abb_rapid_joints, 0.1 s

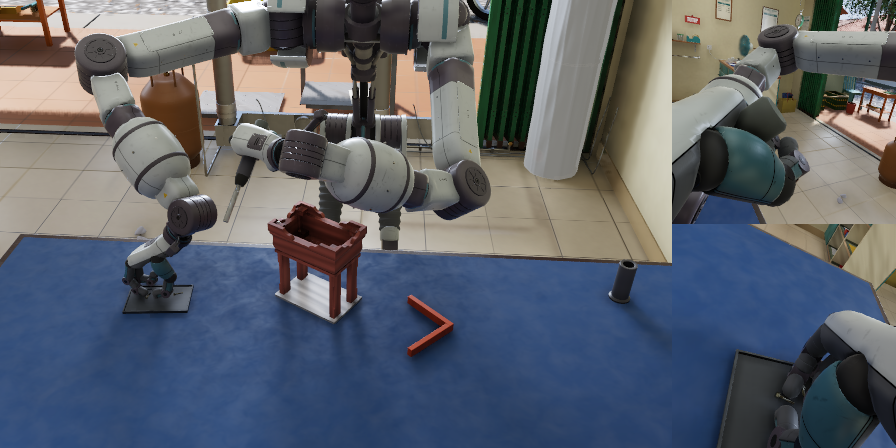R joints 114 59 -120 105 58 -90 159, 636 -461 760, 11 0 -99, -20 -98 -3, 1, tips 25 42 132, 27 75 134, 9 54 93. L joints 82 7 -49 90 115 -88 -12, 512 -212 1086, -72 -12 -68, 13 94 -31, 0, tips 48 -80 126, 30 -52 80, 7 -50 81. Torso joints 441. Base. Camera 1868 72 1803, -83 -7 -55, -8 100 0
T_ROB_R: MoveAbsJ [114.2,59.0,-119.9,104.8,58.3,-89.7,158.6], vmax, fine, tool0;
T_ROB_R: g_MoveTo 1.5;
T_ROB_R: Set_thumb [24.7,42.5,132.5];
T_ROB_R: Set_index [26.8,74.6,134.1];
T_ROB_R: Set_middle [8.9,54.2,92.5];
T_ROB_L: MoveAbsJ [82.3,7.0,-49.0,90.3,115.2,-88.1,-12.1], vmax, fine, tool0;
T_ROB_L: g_MoveTo 0.0;
T_ROB_L: Set_thumb [47.7,-80.1,125.7];
T_ROB_L: Set_index [30.4,-52.4,80.2];
T_ROB_L: Set_middle [7.4,-50.0,80.5];
Set_torso [441.3];
Set_base [0.0,0.0,0.0];

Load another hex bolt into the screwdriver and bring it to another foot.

T_ROB_R: MoveAbsJ [113.8,58.8,-120.0,104.4,58.4,-89.1,158.5], vmax, fine, tool0;
T_ROB_R: g_MoveTo 0.0;
T_ROB_R: Set_thumb [24.7,48.0,130.5];
T_ROB_R: Set_index [27.3,70.0,133.1];
T_ROB_R: Set_middle [8.9,53.7,90.0];
T_ROB_L: MoveAbsJ [82.5,7.0,-49.0,90.2,115.0,-88.1,-12.3], vmax, fine, tool0;
T_ROB_L: Set_thumb [43.7,-89.1,118.5];
T_ROB_L: Set_index [31.4,-57.4,69.2];
T_ROB_L: Set_middle [6.8,-52.0,75.5];
Set_base [0.0,0.2,0.0];
